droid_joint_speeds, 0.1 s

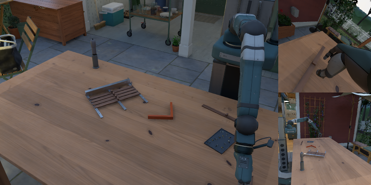R joints -18 71 68 3 15, 732 248 65, -2 16 -99, 99 11 0, 28, tips 15 18 125, 15 79 126, 7 44 74. Torso joints 710. Base. Camera 1423 237 880, -71 -44 -55, -52 85 -1

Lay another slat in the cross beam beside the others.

[0.02, 0.07, -0.17, 0.10, 0.03, 0.82, 0.000, -0.018, -0.005, 0.000, 0.000, 0.000, 0.000, 0.000, 0.000, 0.001, 0.000, 0.000, 0.00]
